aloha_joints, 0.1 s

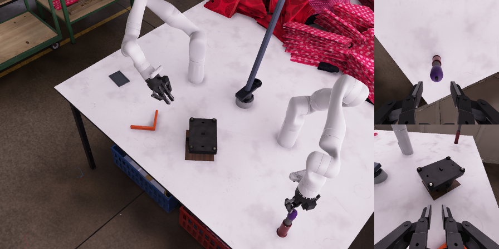R joints -51 47 -61 109 -10 51 103, 419 -192 200, -13 73 -67, 98 17 0, 21. L joints -52 35 -35 73 20 77 138, 497 612 257, 0 0 -100, -86 50 0, 54. Camera 1298 722 1573, -47 -42 -78, -69 72 3
[-0.909, 0.611, -0.605, 1.283, 0.342, 1.347, 2.413, 0.63, -0.888, 0.818, -1.071, 1.908, -0.172, 0.895, 1.804, 0.25]

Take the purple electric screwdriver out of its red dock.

[-0.910, 0.618, -0.601, 1.312, 0.347, 1.314, 2.405, 0.63, -0.888, 0.818, -1.071, 1.908, -0.172, 0.895, 1.804, 0.25]
